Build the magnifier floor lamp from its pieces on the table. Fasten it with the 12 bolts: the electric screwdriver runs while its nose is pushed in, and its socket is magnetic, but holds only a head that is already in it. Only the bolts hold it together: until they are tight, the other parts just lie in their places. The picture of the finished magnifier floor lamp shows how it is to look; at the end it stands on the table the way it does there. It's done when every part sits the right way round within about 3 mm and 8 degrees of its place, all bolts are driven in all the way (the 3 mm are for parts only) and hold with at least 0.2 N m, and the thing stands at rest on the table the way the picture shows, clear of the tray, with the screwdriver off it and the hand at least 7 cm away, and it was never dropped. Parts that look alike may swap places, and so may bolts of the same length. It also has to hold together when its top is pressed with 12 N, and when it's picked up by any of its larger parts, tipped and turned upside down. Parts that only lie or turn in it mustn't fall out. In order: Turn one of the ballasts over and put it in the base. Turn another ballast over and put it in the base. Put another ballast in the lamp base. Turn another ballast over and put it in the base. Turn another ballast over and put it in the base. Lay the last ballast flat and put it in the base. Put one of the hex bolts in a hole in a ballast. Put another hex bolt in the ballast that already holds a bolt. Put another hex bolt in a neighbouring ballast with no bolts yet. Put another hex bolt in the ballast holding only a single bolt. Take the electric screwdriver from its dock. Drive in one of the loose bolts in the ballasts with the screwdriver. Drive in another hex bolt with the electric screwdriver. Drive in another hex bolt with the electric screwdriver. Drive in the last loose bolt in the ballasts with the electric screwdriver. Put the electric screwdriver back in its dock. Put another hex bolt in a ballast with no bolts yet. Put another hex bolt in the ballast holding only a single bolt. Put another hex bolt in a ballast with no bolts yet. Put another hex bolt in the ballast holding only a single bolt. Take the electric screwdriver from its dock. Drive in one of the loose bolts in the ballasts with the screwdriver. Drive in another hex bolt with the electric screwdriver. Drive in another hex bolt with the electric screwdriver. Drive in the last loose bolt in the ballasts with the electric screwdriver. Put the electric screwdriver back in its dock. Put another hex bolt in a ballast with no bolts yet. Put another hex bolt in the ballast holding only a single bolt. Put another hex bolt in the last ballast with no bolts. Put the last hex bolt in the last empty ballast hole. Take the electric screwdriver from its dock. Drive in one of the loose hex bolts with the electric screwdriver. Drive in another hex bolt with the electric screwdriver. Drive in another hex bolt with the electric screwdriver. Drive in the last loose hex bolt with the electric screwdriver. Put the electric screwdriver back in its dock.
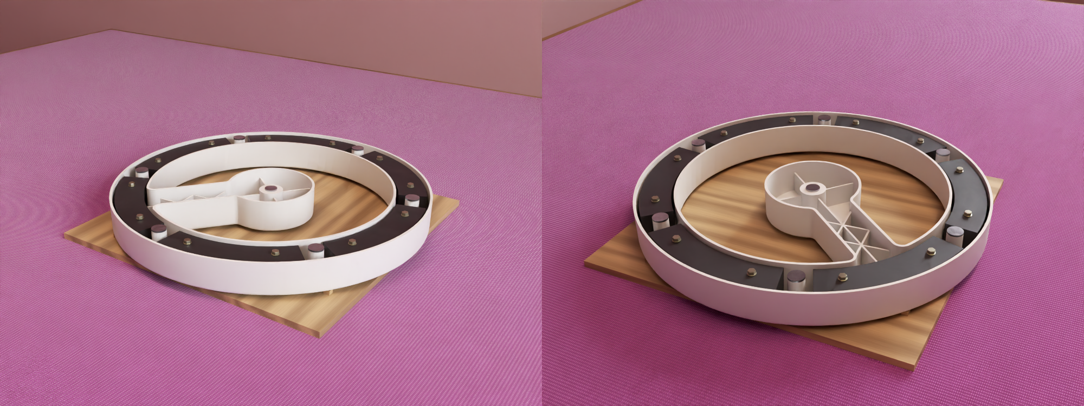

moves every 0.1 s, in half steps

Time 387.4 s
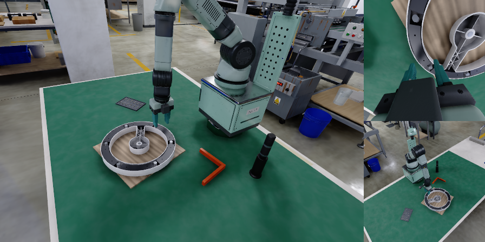C536 R485634434497600506412500453050e499496444

R432472565514532507500
R427476572517534506503
R427480572515534505500
R428484570515534505504
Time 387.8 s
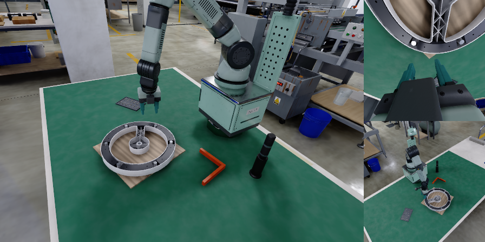C536 R470629450496598518403500476057e497495457

R429488568518534504500
R430490570518534502503
R432494571516534502500
R430498570517534500503
